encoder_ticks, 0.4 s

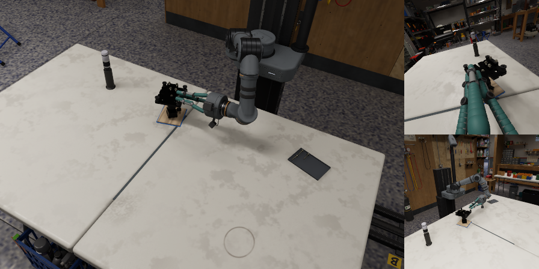R joints 23 -51 60 98 -98 116 93, 535 -172 174, -4 -99 -12, -88 -2 48, 14. Torso joints 680. Base. Camera 1534 391 1098, -64 -29 -71, -45 89 4
2306,1472,2729,3160,931,3373,3104,14,680,0,0,2048

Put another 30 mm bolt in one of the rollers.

2307,1471,2748,3153,936,3365,3117,0,680,0,0,2048
